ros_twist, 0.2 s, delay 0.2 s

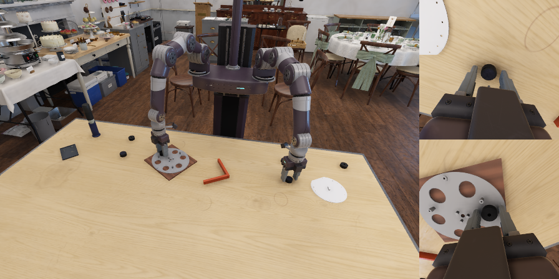R 453 -298 27, 3 2 -100, -54 -84 -4, 44. L 499 362 23, 0 1 -100, 36 -93 0, 52. Base. Camera 1291 119 782, -79 -15 -59, -20 98 2

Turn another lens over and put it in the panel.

right_twist: {linear: {x: 0.000, y: 0.000, z: 0.000}, angular: {x: 0.00, y: 0.00, z: 0.00}}
right_gripper: {position: 0.044}
left_twist: {linear: {x: 0.000, y: 0.000, z: 0.000}, angular: {x: 0.00, y: 0.00, z: 0.00}}
left_gripper: {position: 0.027}
cmd_vel: {linear: {x: 0.000, y: 0.000}, angular: {z: 0.00}}
